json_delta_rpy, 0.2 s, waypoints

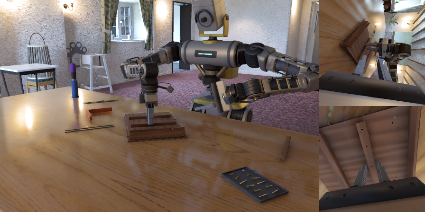R 478 -50 801, 0 0 -100, 68 74 0, 29. L 435 144 895, 28 -90 -33, -10 -37 92, 32. Base. Camera 1312 636 1151, -77 -59 -26, -61 79 0

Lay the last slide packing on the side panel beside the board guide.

{"right": {"position": {"x": -0.7, "y": 0.1, "z": 31.8}, "rotation": {"roll": 0.2, "pitch": -0.2, "yaw": -0.3}}, "left": {"rotation": {"roll": -0.4, "pitch": 0.2, "yaw": -0.1}}, "base": {"forward": -0.2, "left": -0.3, "turn_left": 0.0}}
